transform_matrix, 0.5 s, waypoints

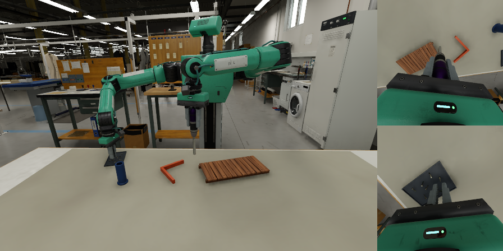R 535 -472 45, 0 0 -100, 100 -5 0, 10. L 649 -3 282, 0 0 -100, -26 -97 0, 29. Base. Camera 1316 118 515, -92 -20 -33, -19 98 -4
right matrix: 0.051 0.999 -0.001 0.535 0.999 -0.051 -0.001 -0.472 -0.001 -0.001 -1.000 0.045; gripper: 0.010
left matrix: 0.967 -0.257 0.001 0.649 -0.257 -0.967 -0.003 -0.003 0.002 0.003 -1.000 0.282; gripper: 0.029
base: 0.000 0.000 0.000

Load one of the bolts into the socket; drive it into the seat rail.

right matrix: 0.074 0.997 0.003 0.536 0.997 -0.074 -0.007 -0.472 -0.006 0.004 -1.000 0.024
left matrix: 0.966 -0.257 0.001 0.649 -0.257 -0.966 -0.003 -0.003 0.001 0.003 -1.000 0.283; gripper: 0.000
